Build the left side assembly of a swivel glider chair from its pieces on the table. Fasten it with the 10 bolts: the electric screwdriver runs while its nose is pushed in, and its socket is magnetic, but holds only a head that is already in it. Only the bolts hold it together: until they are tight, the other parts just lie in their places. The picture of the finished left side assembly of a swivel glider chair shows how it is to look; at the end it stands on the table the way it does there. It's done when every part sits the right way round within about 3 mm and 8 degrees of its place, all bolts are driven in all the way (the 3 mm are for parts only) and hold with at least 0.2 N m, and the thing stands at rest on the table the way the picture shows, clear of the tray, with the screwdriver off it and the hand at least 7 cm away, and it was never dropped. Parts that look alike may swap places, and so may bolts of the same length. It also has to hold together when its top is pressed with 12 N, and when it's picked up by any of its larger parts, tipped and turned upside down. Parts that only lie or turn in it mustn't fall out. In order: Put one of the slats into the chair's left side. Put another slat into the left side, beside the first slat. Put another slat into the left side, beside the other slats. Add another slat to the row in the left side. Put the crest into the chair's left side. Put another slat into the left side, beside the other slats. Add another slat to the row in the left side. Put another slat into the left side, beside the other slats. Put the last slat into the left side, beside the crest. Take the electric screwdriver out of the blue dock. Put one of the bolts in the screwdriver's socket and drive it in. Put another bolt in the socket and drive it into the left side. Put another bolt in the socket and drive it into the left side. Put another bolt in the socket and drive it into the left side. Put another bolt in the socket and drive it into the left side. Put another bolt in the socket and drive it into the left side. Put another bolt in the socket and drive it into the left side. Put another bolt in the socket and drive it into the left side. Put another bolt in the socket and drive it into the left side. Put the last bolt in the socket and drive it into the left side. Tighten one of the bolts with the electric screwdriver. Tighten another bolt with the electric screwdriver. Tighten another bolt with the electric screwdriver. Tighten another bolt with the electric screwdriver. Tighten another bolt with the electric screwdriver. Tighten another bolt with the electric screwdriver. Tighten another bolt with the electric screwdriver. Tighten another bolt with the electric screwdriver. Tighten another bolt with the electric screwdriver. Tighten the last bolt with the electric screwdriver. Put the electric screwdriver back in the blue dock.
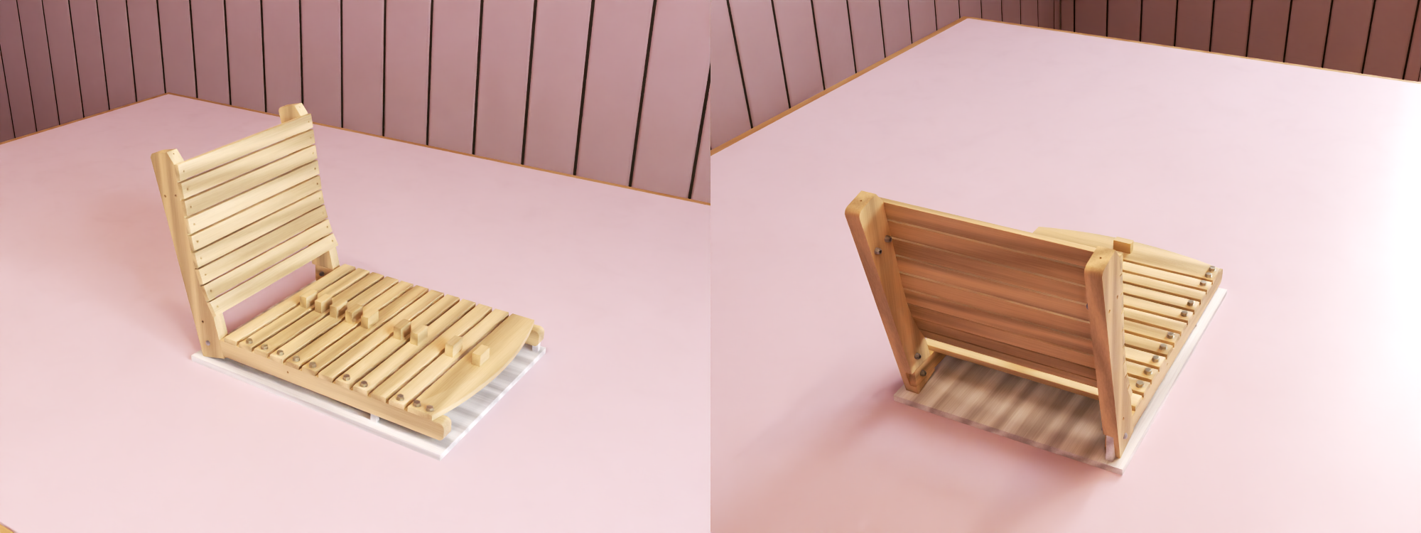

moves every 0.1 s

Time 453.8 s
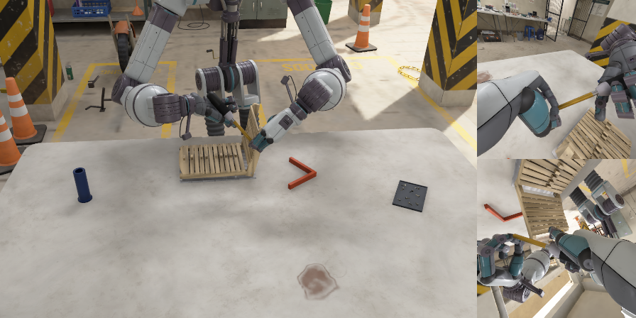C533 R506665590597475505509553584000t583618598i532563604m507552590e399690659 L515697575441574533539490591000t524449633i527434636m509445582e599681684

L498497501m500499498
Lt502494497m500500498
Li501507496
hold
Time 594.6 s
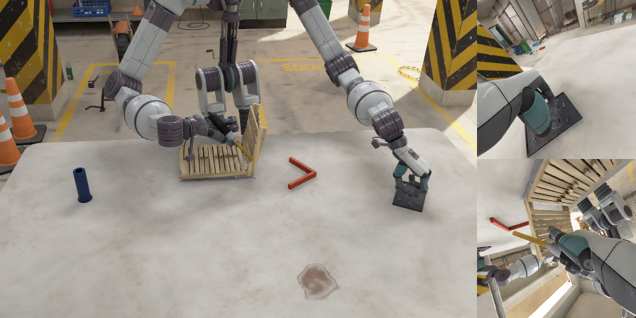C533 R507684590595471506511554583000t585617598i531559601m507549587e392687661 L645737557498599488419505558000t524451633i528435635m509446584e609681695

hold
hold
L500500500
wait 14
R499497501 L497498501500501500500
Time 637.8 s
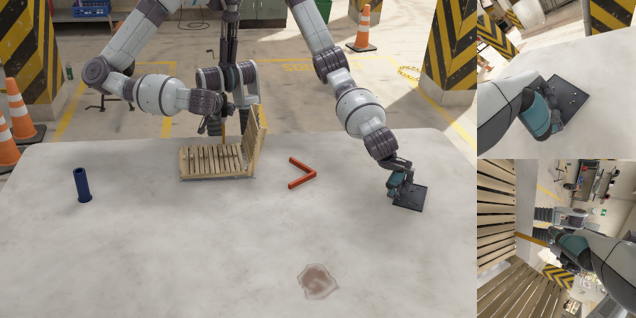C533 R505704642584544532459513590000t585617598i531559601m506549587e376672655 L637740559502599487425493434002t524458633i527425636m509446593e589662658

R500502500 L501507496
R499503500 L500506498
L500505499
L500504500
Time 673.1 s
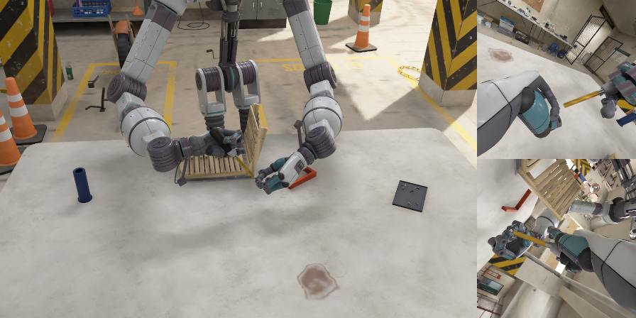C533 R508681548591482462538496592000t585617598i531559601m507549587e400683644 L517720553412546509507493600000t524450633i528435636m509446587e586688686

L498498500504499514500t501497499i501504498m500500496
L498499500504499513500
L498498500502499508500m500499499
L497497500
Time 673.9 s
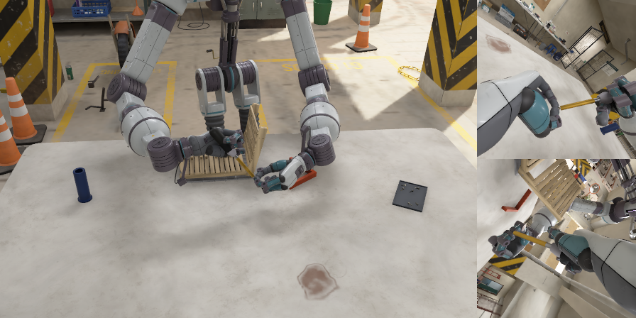C533 R508681548591482462538496592000t585617598i531559601m507549587e400683644 L515718553404527510507489599000t524450633i528435636m509445584e581690686

L499498500
hold
L498499500
hold
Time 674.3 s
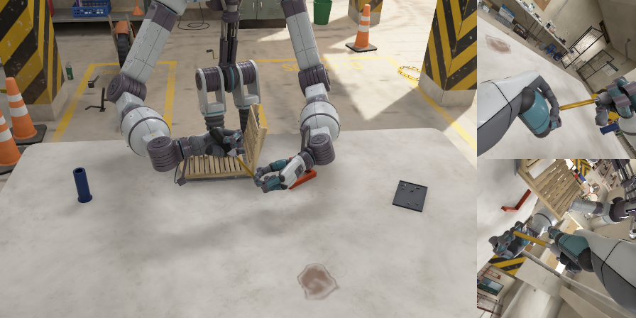C533 R508681548591482462538495592000t585617598i531559601m507549587e399682644 L515717553404527510507489599000t524450633i528435636m509445584e581690686

L499500501
L499500501
L498500500500500499500
L498499500500500496500
L500497500499500491500
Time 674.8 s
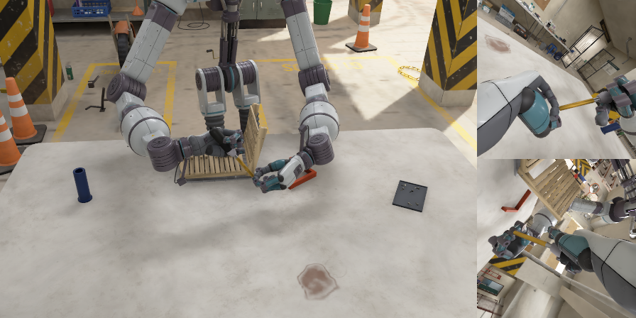C533 R508681548591483462538495592000t585617597i531559601m507549587e399682644 L515718553405530510507488599000t523450633i528435636m509445584e581690686

L500496500498500487500e520492499
L500495500498500485500
L500495501499500486500
L498495501499500490500
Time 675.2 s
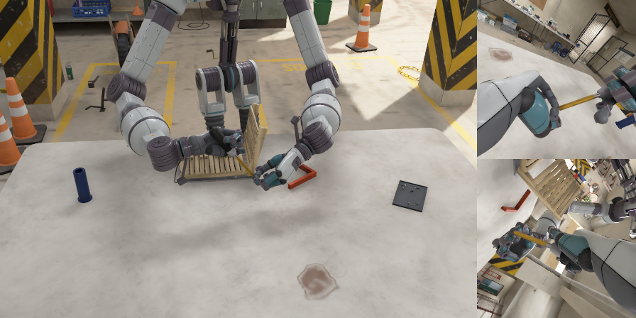C533 R508681548591483462538495592000t585617597i531559601m507549587e399682643 L515717553412546509504490599000t523450633i528435636m509445584e589686686

L497495501500500495500
L497495501500500498500t503497499
L497495500
L497496499
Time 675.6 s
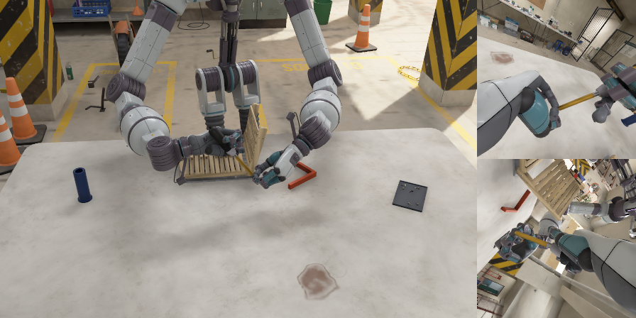C533 R508681548591483462538495592000t585617597i531559601m507549587e399682643 L515716553416553509503489599000t523450633i528435636m509445584e591686686

L497497499
hold
Li501504497
hold
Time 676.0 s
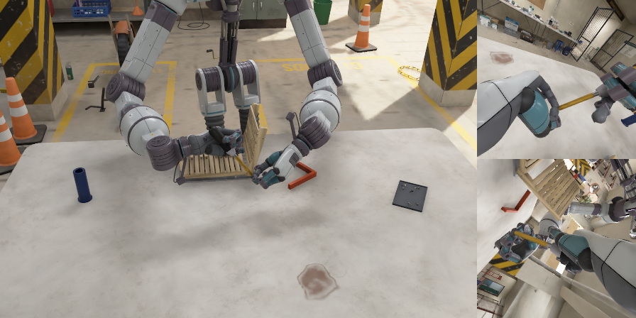C533 R508681548591484462538495592000t585617597i531559601m507549587e399682643 L514716553416553509504489599000t523450633i528435636m509445584e591686685

L498497500
hold
hold
hold
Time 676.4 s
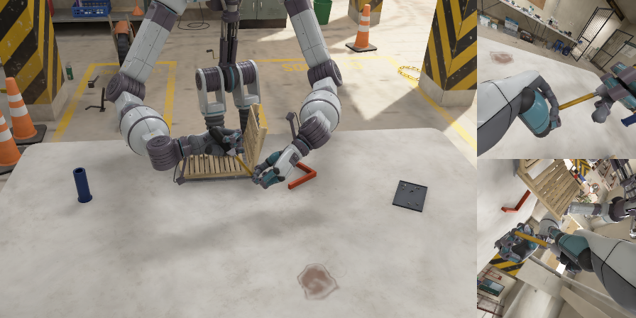C533 R508681548591484462538495592000t585617597i531559601m507549587e399682643 L514716553416553509504489599000t523450633i528435636m509445584e591686685

L499497500
L501499500m500500499
L503500499t501498499i500504498
L503501499t500499499i500503498
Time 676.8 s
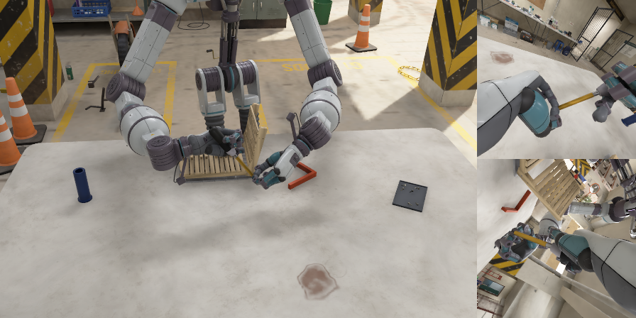C533 R508681548591483462538496592000t585617597i531559601m507549587e399682643 L515717553416553509504490599000t524450634i528434636m509445583e591686686

L503501499m500500501
L503502500m500500502
L503504500i500502499m500500503
L505507500t500499499m500500503
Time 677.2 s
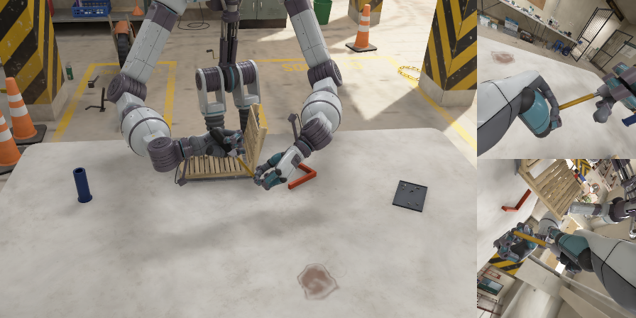C533 R508681548591482462538495592000t585617598i531559601m507549587e400683644 L516718553415553509504490599000t524451634i528435636m509445585e591686686

L506508500m500500503
L504505500
Lm500500502
L499501500
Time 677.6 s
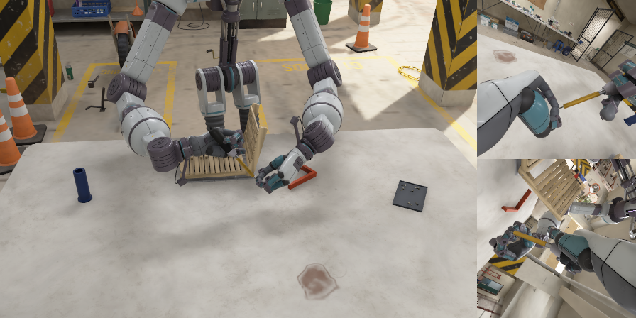C533 R508681548591482462538496592000t585617598i531559601m507549587e400683644 L518720553415553509504490599000t524451633i528435635m509445588e591686686

hold
Lm500500501
L501500500i500500499
L502502500t500501500i500498500m499500502
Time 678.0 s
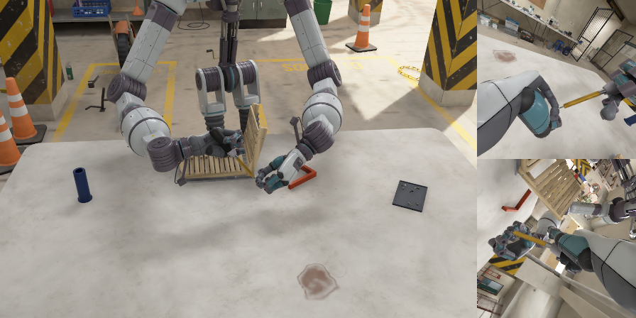C533 R508681548591482462538496592000t585617598i531559601m507549587e400683644 L518720553415553509504490599000t524450633i528435635m509446590e591686686

L504503500t500502500i499496500m499500503
L507503499t500506500i499493500
L508502499t500506500i499492500m500500502
Lt500505500
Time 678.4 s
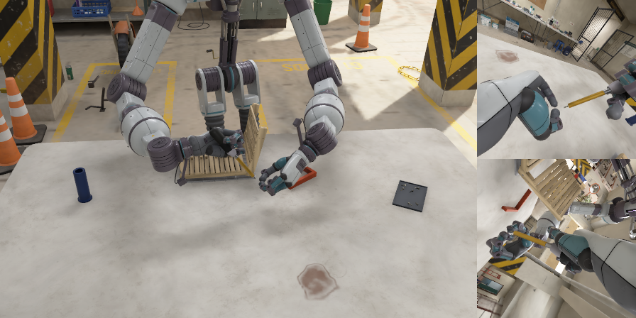C533 R508681548591482462538496592000t585617598i531559601m507549587e400682644 L520721553415553509504490599000t524456633i527427635m508446593e591686686

hold
hold
hold
hold
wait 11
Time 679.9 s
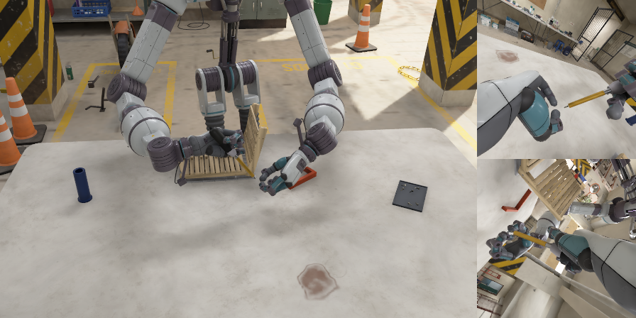C533 R508681548591482462538496592000t585617598i531559601m507549587e400683644 L520721553415553509504490599002t524458633i527426635m508446593e591686686

hold
hold
hold
hold
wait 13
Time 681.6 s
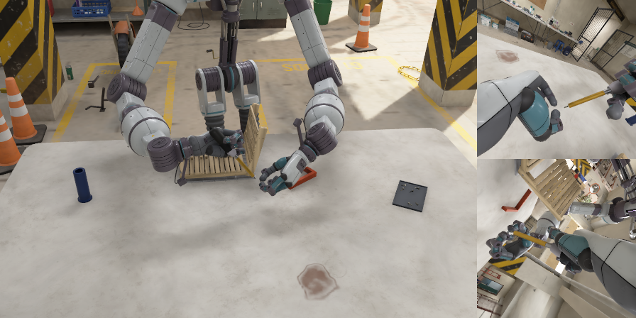C533 R508681548591482462538496592000t585617598i531559601m507549587e400682644 L520721553415553509504490599002t524458633i527426635m508446593e591686686

hold
hold
hold
hold
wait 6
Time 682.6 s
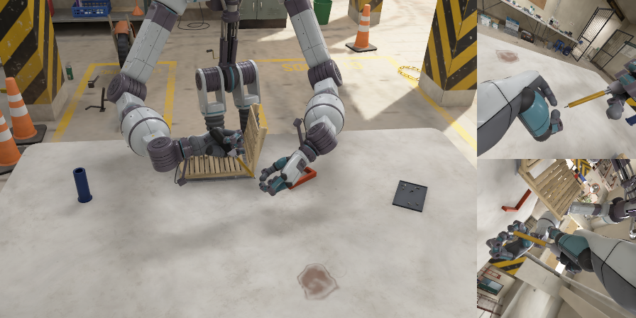C533 R508681548591482462538496592000t585617598i531559601m507549587e400682644 L520721553415553509504490599002t524458633i527426635m508446593e591686686

hold
hold
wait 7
R499499500 L501500500
R497496500 L503500500
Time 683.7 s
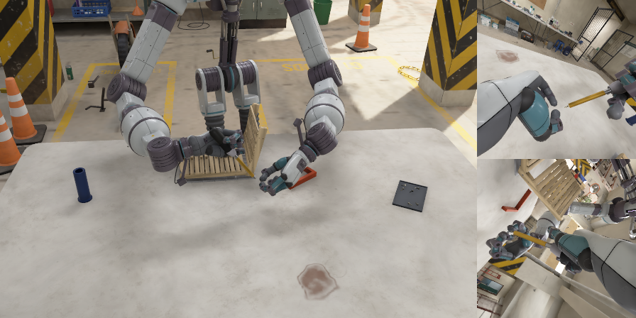C533 R508681548591482462538496592000t585617598i531559601m507549587e400682644 L521721553415553509504490599002t524458633i527426635m508446593e591686686

R495492503500499501500 L508500499
R491488509500498502500e489497505 L517500499500500499500
R489488519499496504500 L527501500500500498500
R490492531498493507500 L539502502500500495500
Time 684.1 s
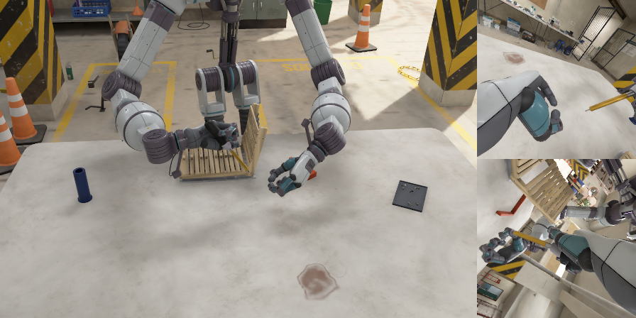C533 R504677553592484465535497594000t585617598i531559601m507549587e395681646 L527722552416554509503489599002t524458633i527426635m508446593e594685686

R493495541498490508500 L547501504500499493500
R496499547497488510500 L552501507500499492500
R498502550497486511500 L552502509501499491500e530488511
R500502549497486512500 L552499509501499489500
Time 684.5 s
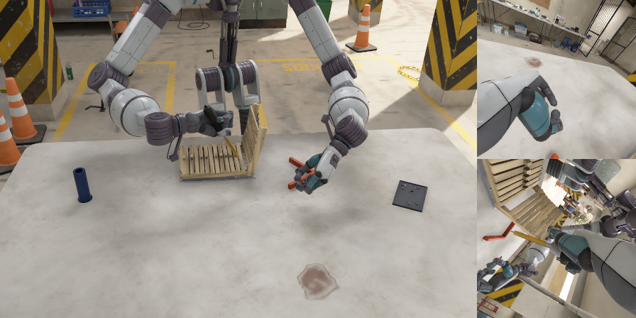C533 R503677575598498483517506598000t585617598i531559601m507549587e383674649 L552723555424565507500489599002t524458633i527426635m508446593e606681690

R502503547497486512500 L552500508501499488500
R503506546497485512500 L553503508501498488500
R502507545497485512500 L554503506500498488500
R502508545497485512500 L552502506500499488500
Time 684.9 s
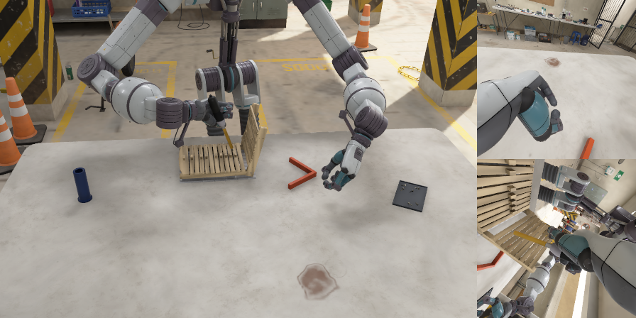C533 R504680596599515502496512599000t585617598i531559601m507549587e375666648 L576724558437577506495489599002t524458633i527426635m508446593e617675694

R501508546497485512500 L550502507501499487500e523484508
R499509547497486511500e494490496 L549502508501498487500
R498510548497487511500 L551499507500498487500
R497511549497487511500 L552499506501498487500
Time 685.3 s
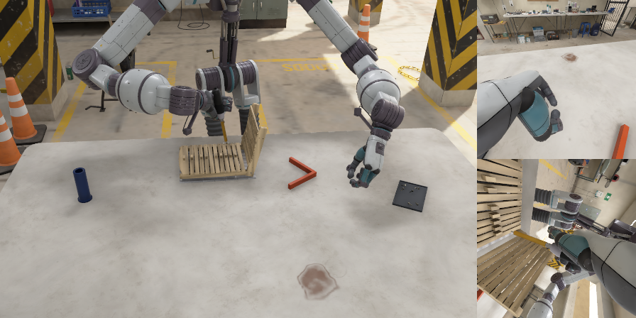C533 R503685617593530519476514596000t585617598i531559601m507549587e372661646 L598725561453588505491490599002t524458633i527426635m508446593e626669698

R497513549497488510500 L552501506501498487500
R496514546498489509500 L552502506501499487500
R495514542498491508500 L553502507500499488500
R494515533499494506500 L552503509500498488500e516487508
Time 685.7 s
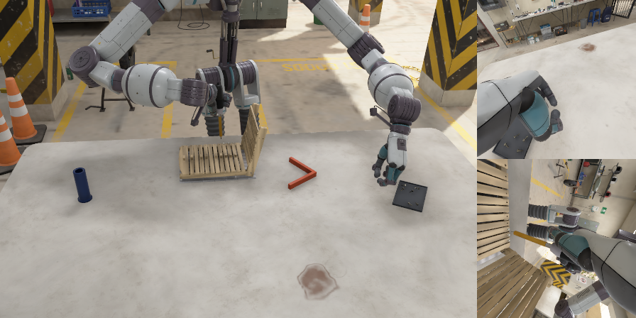C533 R501692637586541530461514591000t585617598i531559601m507549587e369659647 L622726564469595505487491599002t524458633i527426635m508446593e632663700

R495517523 L550505511501498489500
R496516512500498502500 L549506511500499489500
R498512504 L547507511500499490500
R499507500 L543508510501499492500
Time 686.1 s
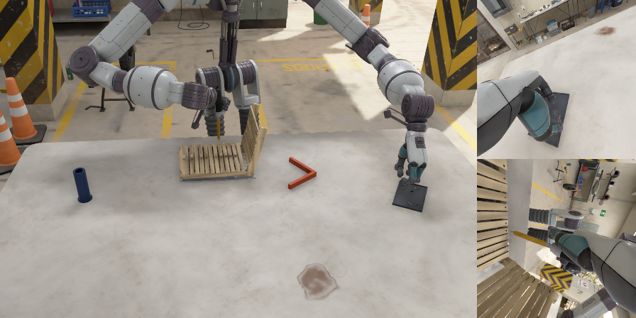C533 R500698642585543532459513590000t585617598i531559601m507549587e368660649 L641729568482598505484492598002t524458633i527426635m508446593e638659704

R500504499 L538509507500499494500
R501503499 L530513505500499496500
R501502500 L520516503500499497500
L510515500
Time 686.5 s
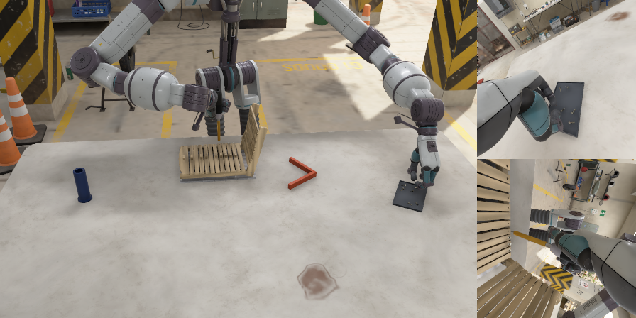C533 R500700641584543532459513590000t585617598i531559601m507549587e369660650 L655735570488599505482493598002t524458633i527426635m508446593e638659704

R500499500499500501500 L504511499500500499500
L501506499
hold
hold
hold
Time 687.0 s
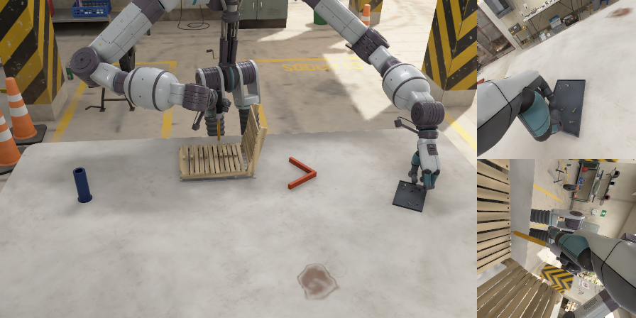C533 R500700641584543532459514590000t585617598i531559601m507549587e369660649 L656737570489599505482493598002t524458633i527426635m508446593e637659702

hold
hold
hold
hold
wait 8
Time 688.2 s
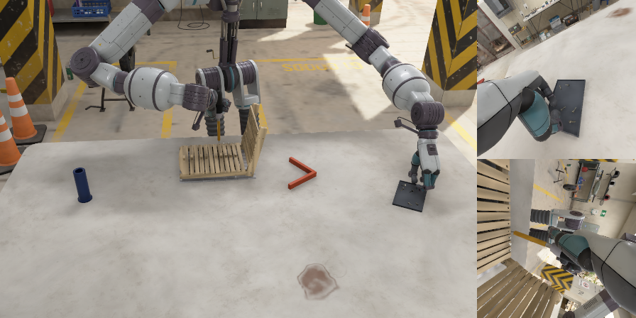C533 R500700641584543532459514590000t585617598i531559601m507549587e369660649 L656737570489599505482493598002t524458633i527426635m508446593e637659702

hold
hold
hold
hold
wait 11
